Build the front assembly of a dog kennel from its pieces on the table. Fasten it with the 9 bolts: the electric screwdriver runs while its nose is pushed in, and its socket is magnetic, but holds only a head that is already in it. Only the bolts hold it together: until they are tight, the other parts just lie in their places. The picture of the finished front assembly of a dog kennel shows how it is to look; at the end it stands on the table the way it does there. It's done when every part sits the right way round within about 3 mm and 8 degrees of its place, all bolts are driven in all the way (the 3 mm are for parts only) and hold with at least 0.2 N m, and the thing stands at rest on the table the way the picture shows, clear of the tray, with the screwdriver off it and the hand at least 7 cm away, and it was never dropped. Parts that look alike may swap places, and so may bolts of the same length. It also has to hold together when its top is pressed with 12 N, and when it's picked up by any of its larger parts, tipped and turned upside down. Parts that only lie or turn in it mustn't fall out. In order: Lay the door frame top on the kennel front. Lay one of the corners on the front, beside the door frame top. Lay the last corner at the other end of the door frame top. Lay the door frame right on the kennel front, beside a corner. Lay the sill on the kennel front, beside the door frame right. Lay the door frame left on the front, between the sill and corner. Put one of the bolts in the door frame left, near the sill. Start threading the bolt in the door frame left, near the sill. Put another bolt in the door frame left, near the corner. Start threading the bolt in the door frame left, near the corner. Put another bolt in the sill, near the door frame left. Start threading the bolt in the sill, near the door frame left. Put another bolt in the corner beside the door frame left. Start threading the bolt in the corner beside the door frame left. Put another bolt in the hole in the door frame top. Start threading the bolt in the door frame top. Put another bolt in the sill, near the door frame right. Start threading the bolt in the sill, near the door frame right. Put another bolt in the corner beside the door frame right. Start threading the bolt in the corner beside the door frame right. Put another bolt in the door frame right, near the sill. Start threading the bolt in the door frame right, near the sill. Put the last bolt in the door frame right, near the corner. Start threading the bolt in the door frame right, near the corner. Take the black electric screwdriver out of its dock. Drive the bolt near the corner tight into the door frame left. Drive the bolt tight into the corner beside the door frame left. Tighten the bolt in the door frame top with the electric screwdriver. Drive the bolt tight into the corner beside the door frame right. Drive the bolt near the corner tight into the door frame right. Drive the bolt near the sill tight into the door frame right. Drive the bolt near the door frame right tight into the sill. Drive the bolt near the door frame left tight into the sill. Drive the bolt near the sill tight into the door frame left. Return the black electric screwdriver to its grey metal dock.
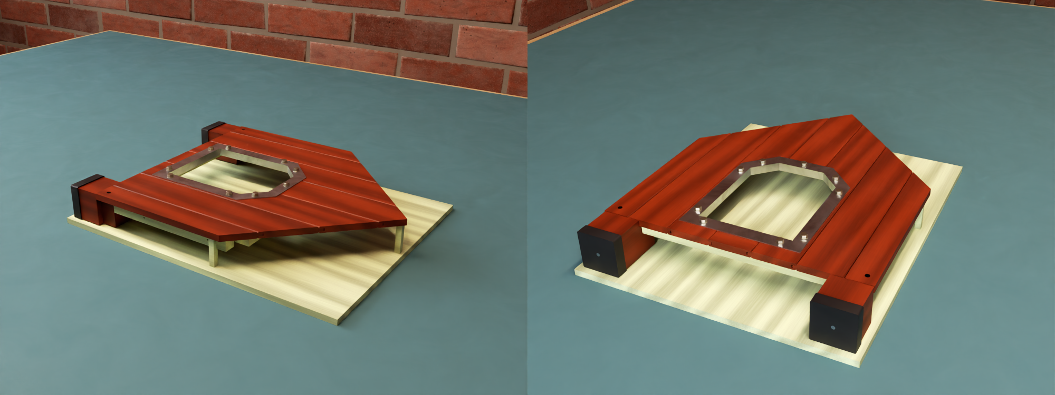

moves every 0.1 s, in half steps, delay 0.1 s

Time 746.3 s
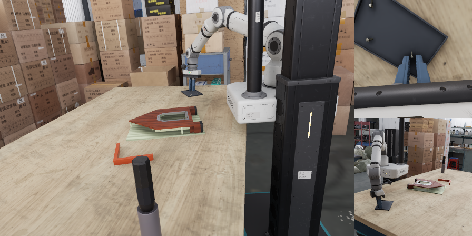C520 R518604657492599488418501558007e561497595

R500500500500500500497
hold
hold
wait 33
R500498500
R500492500
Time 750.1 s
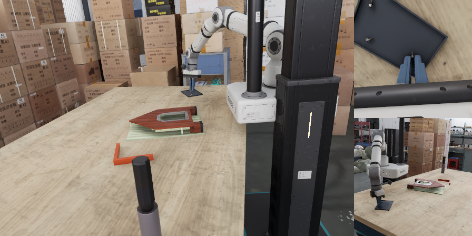C520 R518604657492599488418501558006e561497595

R500478500
R500462500
R499448497
R498438489497504501500
R490436476493510500500
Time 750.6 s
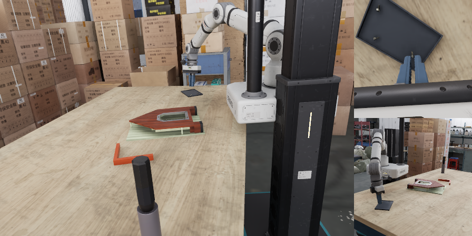C520 R517595657492599488418501558006e562492593

R476446460489520498500
R463462441485530494500
R455476424478538493500
R451486411473544489500
R453492405471546485500
